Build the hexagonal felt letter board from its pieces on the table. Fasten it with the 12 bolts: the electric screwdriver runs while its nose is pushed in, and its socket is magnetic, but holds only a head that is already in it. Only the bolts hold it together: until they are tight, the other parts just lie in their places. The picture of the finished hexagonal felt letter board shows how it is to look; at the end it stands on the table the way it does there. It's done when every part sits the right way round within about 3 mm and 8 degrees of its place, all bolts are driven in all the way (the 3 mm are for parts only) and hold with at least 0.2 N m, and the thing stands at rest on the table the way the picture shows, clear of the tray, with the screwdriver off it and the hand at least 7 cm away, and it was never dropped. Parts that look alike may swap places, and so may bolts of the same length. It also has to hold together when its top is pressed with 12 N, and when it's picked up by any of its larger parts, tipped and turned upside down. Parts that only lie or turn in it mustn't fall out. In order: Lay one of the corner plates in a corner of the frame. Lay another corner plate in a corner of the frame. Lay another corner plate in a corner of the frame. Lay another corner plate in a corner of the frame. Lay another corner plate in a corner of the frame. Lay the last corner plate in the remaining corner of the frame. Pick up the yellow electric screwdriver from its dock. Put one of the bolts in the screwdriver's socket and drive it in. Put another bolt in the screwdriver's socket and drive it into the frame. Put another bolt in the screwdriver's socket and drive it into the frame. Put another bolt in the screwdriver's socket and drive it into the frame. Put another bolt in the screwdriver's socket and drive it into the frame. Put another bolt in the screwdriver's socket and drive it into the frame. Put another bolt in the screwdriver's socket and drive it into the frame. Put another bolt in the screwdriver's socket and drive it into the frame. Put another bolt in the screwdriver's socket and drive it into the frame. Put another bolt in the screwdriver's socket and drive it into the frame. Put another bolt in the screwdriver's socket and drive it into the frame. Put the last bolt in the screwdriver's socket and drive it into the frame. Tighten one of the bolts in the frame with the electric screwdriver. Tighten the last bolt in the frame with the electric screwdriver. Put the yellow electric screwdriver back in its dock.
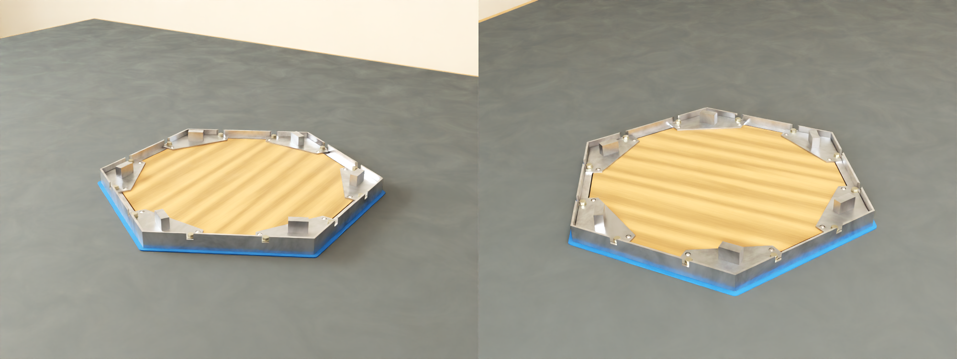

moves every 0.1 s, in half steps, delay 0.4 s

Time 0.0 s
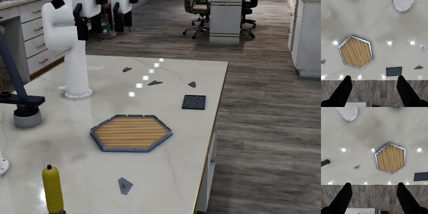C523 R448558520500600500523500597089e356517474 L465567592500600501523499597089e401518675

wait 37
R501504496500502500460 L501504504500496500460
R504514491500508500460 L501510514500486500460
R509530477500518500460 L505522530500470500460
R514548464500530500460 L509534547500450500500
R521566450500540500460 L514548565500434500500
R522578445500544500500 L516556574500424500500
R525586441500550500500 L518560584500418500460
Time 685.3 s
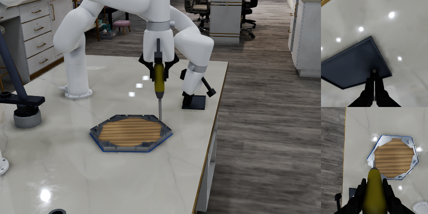C523 R497598548500600501402500482034e396525516 L526650614478596515442500419002e455538642

R480488529500392500500
R483486525500396498500
R482484529500396498500
R482482529500394500500
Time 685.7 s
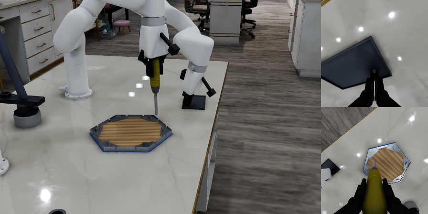C523 R493596554500600501444500417034e394524515 L526650614478596515442500419002e455538642

R480486529498394500500
R484484527500392498500
R482486529500394500500
R483486531500394500500
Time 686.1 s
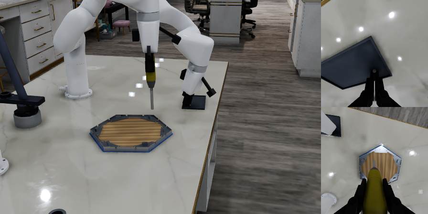C523 R490594560501600500509500400034e393523513 L526650614478596515442500419002e455538642

R481486533500394500500
R481486531500392498500e495500505
R482486527500392498500
R480486528500392498500
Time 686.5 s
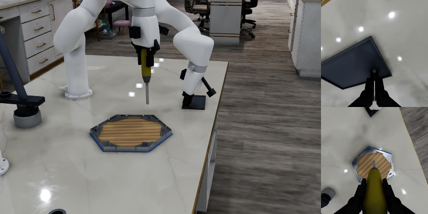C523 R486591566501600500577499436034e393523513 L526650614478596515442500419002e455538642

R482486527498394500500
R481486531498394500500
R478490530498396500500
R480490528500402500500
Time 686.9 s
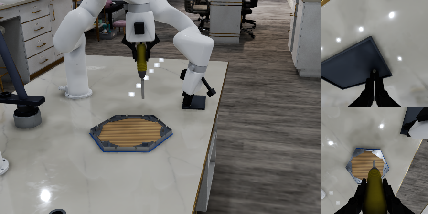C523 R482588573502600500599498510034e392523513 L526650614478596515442500419002e455538642

R485488522500418500500
R490488517500436500500
R494494510500454500500
R497496505500474500500
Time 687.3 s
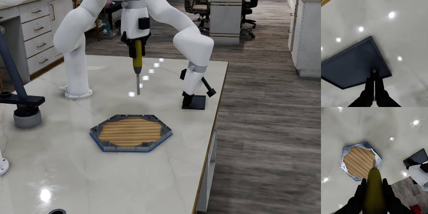C523 R477586579501600500564499577034e392523513 L526650614478596515442500419002e455538642

R499496502500488500500
hold
hold
R502498500500500500500
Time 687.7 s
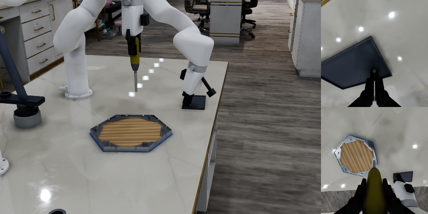C523 R475585582501600501526499596034e393523513 L526650614478596515442500419002e455538642

hold
R500498500
L498498500
L498488500
L500470498498502500500
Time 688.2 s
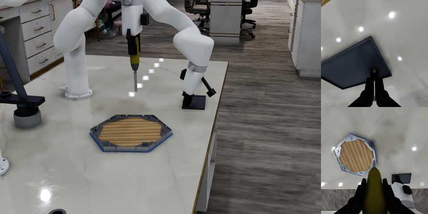C523 R475585582501600501523499597034e393523513 L526650614478596515442500419002e455538642

L501444494
L486430495488510501500
L460436495464526503500
L438458501445538501500
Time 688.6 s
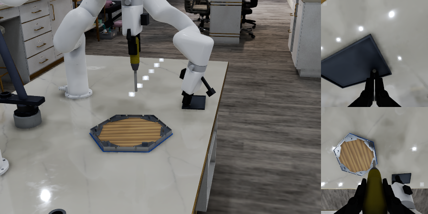C523 R475585582501600501523499597034e393523513 L526649614477596515442499419002e455538642

L426480501434546498500
L425494498431548494500
L425504504429548488500
L427504503430546482500
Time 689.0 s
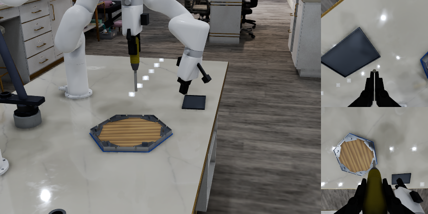C523 R475585582501600501523499597034e393523513 L518635613478598497429482432002e443527649

L424504502430544476500
L427502503432540473500
L429500503433536471500
L439494504440528471500
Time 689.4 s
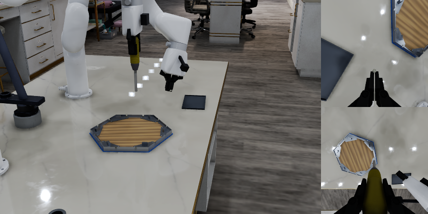C523 R475585582501600501523499597034e393523513 L505634613478590463411466469002e433521655

L451494502450522473500
L465496500464516478500
L475498498476510485500
R500498500 L485498499486504491500
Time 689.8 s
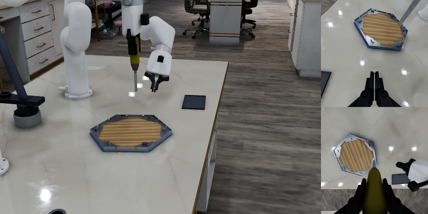C523 R475585582501600501523499597034e393523513 L490634614479568430402481510002e426519659

L494500501493502498500
hold
hold
hold
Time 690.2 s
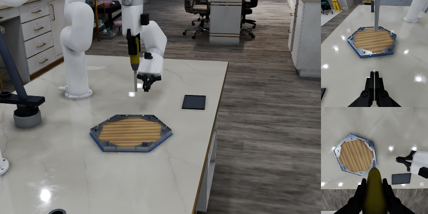C523 R475585582501600501523499597034e393523513 L483633614481553417403499522002e426519662

hold
hold
hold
hold
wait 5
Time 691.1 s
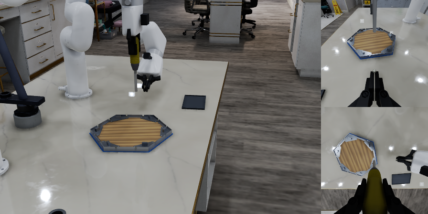C523 R475585582501600501523499597034e393523513 L482633615480552417403500523002e427519663

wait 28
R500498502 L500500498
R503502512 L498500490
R504506526 L494498477
R507512539500498500500 L492500457
R511512547 L490500441
R511512538 L484500436
R507506527 L485498448
R505500513 L487498462
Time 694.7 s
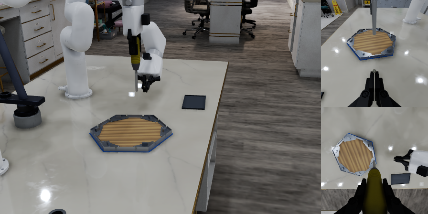C523 R476586586501600501523499597034e396525516 L482633611480552417403500523002e427519662

R501498506 L492498475
R500500500 L497500488
L499498496
L500498500
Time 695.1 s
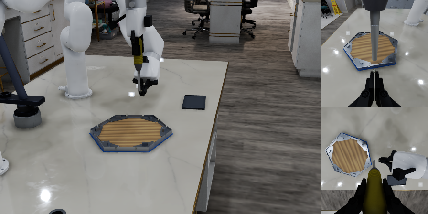C523 R478588593501600500523499597034e399528520 L479633600480552417403500523002e426518659

hold
hold
hold
hold
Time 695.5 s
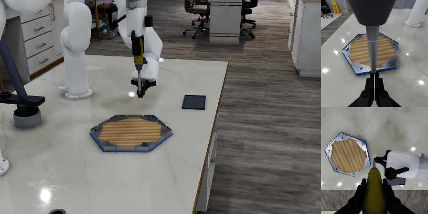C523 R478588593501600501523499597034e399529520 L478633597480552417403500523002e425518657

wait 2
R498500499
R497500497
R497500497
R500500498
hold
R500502500500516500500e493498506 L500500500
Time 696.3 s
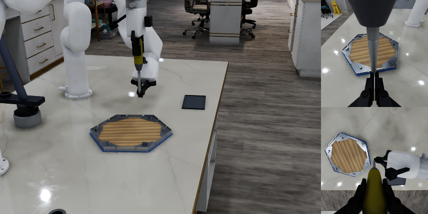C523 R477589593501600501523499597034e399528520 L478633597480552417403500523002e425518657

R500502498500556500500
R498502499500588500500
R498500499500600500500
R498500500500604500500
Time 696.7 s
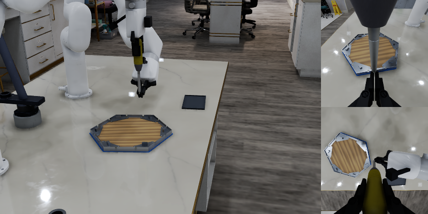C523 R477589593501600501524499597034e399528520 L478633597480552417403500523002e425518657

R498500500500604500500
R500502500500574500500
R500502500500508500500
R502500500498450500500
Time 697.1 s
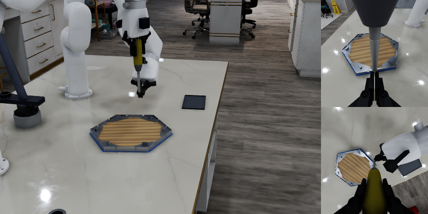C523 R477589593501600500577499563034e397528521 L478633597480552417403500523002e425518657

R502500500498428500500
R502500500500424500500
R500502500500424500500
R500502500500426500500e498498499
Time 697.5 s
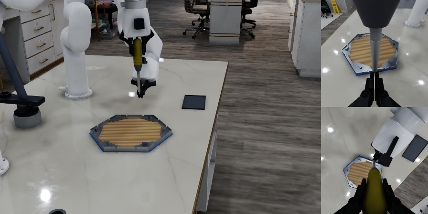C523 R477589593501600500593499537034e396528522 L478633597480552417403500523002e425518657

R500502500500426500500 L500498500498500500500
R500502500500428500500
R500502502500434500500
R500504500500458500500
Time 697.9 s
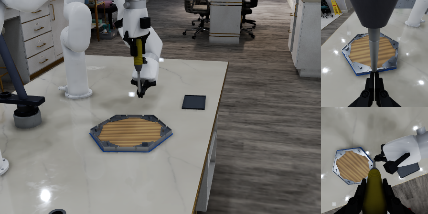C523 R477589593502600500553499585034e397528521 L478633597480552417403500523002e425518657

R500504500500498500500
R500504500498526500500
R498504500498522500500
hold
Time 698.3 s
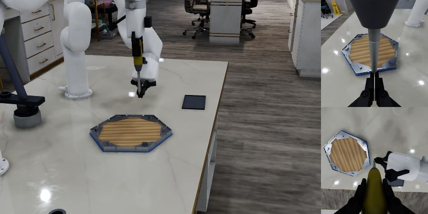C523 R477589593501600501513499599034e398528520 L478633597480552417403500523002e425518658

hold
R500504500
hold
hold
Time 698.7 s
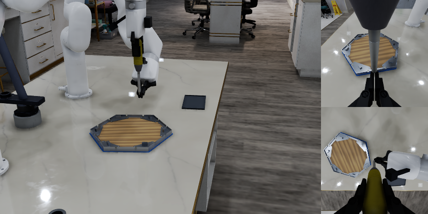C523 R477589593501600501522499598034e398528520 L478633597480552417403500523002e425518658

hold
R500498500
R500490500
R500480502 L500498502
R499466502
R499462504
R499474502
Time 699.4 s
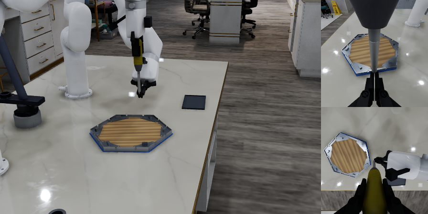C523 R477589593501600501522499597034e398528520 L478633597480551417403500523002e425518658

R500490500 L500502500
hold
hold
R500498500
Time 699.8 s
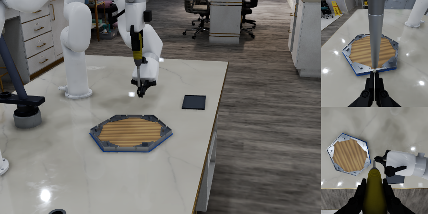C523 R477583593501600501523499597034e398528521 L478633597480551416403500523002e425518658

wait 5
R500504500
R498514500
R498522500
R500522500
R502514500
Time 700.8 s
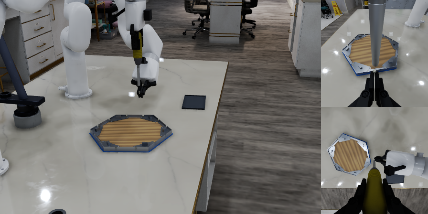C523 R477583593501600501523499597034e399529521 L478633597480551416403500523002e425518658

hold
R500500500
hold
R500498500
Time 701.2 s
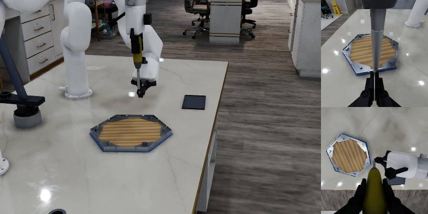C523 R477587593501600500523499597034e398528521 L478633597480551416403500523002e425518658

hold
hold
hold
R500500500
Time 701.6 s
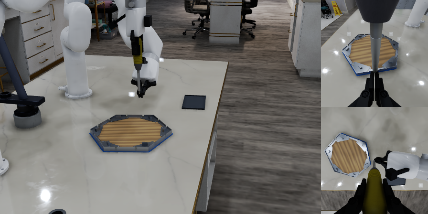C523 R477588593501600501523499597034e398528520 L478633597480551416403500523002e425518658

R501502498
R501502498
R501502498
hold
R500502498500508500500
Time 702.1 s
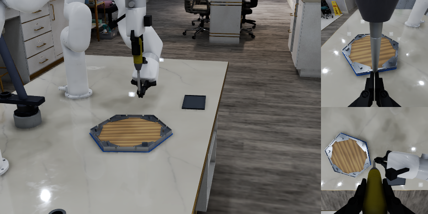C523 R477588593501600501523499597034e398528520 L478633597480551416403500523002e425518658

R500502498500544500500
R500502498500582500500
R500502498500598500500
R500500498500600500500
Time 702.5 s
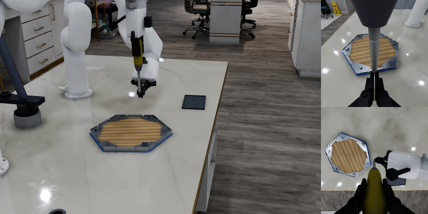C523 R477589593501600501523499597034e398528520 L478633597480551416403500523002e425518658

R500500498498604500500
R500500500498592500500
R500500500500530500500 L500498500
R500500500500464500500e496498501
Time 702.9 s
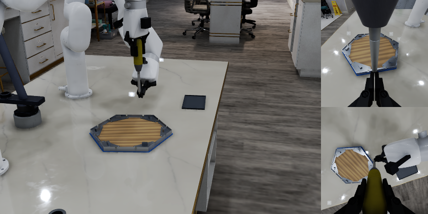C523 R478589593501600500573499568034e397528521 L478633597480552417403500523002e426518658

R500500500500430498500
R498502500500424498500
R500502500500426500500
R502502500500424502500
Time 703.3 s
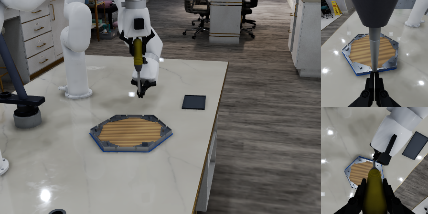C523 R478589592501600500594499533034e397528522 L478633597480552417403500523002e425518658

R500502502498426500500
R499502502498428500500
R500502500500432500500
R501502498500446500500
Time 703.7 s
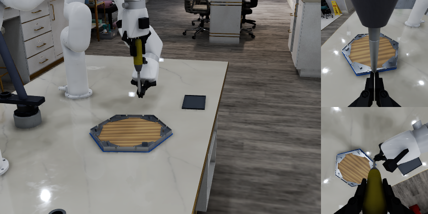C523 R478589593502600501562498578034e397528521 L478633597480552417403500523002e425518658

R500502500500486500500
R498504500500522500500
R500504500500526500500
hold
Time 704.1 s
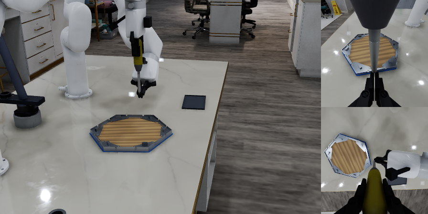C523 R477589593501600501520499598034e398528520 L478633597480552417403500523002e425518658

hold
hold
hold
hold
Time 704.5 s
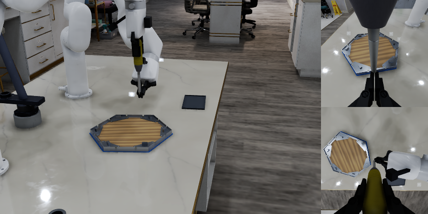C523 R477589593502600501522499597034e398528520 L478633597480552417403500523002e425518658

hold
R500500500
R500492500
R500482500
R502468501
R504462501
R502468501
R498486500 L498502500
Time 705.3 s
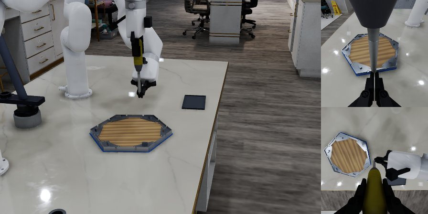C523 R477589593501600501523499597034e398528520 L478633597480551416403500523002e425518658

hold
hold
R500496500
R500496500
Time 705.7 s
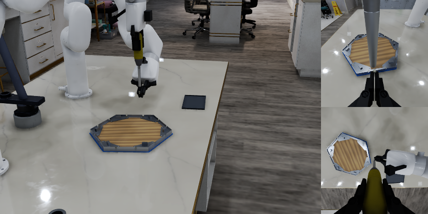C523 R478583593502600501523499597034e399528520 L478633597480551416403500523002e425518658

hold
hold
hold
hold
hold
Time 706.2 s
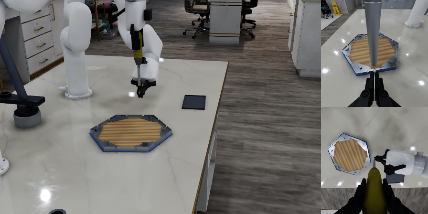C523 R477582593502600501523499597034e399528520 L478633597480551416403500523002e425518658

R500500500
R500510500
R498520500
R498522500
R500516502
hold
R500502500
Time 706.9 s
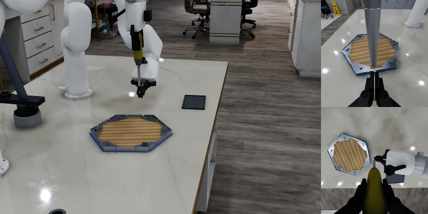C523 R477584593501600501523499597034e399528520 L478633597480551416403500523002e425518658

hold
hold
hold
hold
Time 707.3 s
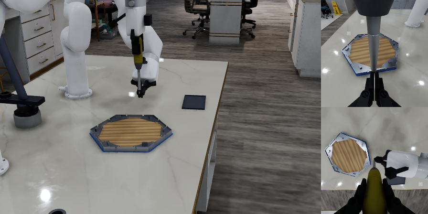C523 R477587593501600501523499597034e399528520 L478633597480551416403500523002e425518658

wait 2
R500500498
R499502496
R500504498
R500504500
R498506500
R498506500500516500500
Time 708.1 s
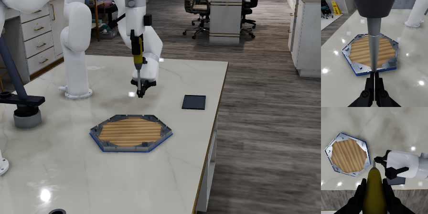C523 R477588593502600501523499597034e398528520 L478633597480551416403500523002e425518658

R500500500500556500500
R502500500500590500500e493502514
R502500500500602500500
R500500502500600500500 L500498500
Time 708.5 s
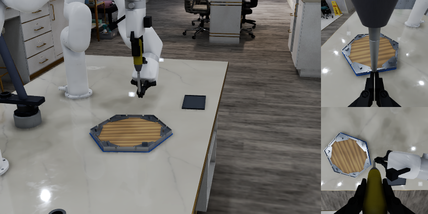C523 R477589593502600501527499596034e398528520 L478633597480551416403500523002e425518658

R499500502500602500500
R500500500500574500500
R498502500500506500500
R500502500500450500500
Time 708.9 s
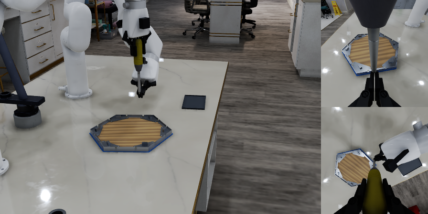C523 R478589593502600500578499563034e397528522 L478633597480551417403500523002e425518658

R500502500500428500500
R500500498500426500500
R500498498500424500500
R500498500500424500500
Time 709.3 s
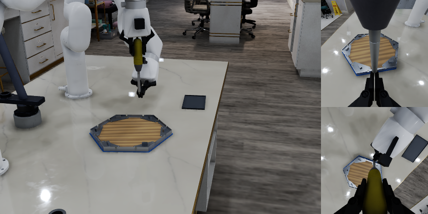C523 R477589593502600499590499544034e397528522 L478633597480552417403500523002e425518658

R502498500500426500500
R500498500500428500500
R500498500500436500500e498500500
R500498500500456500500
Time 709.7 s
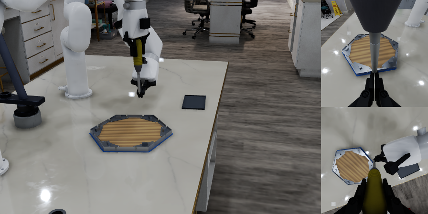C523 R477589593502600500553499585034e398528521 L478633597480551417403500523002e425518658

R500500500500498500500
R500500502500526500500
R499498502500520498500
R500496502
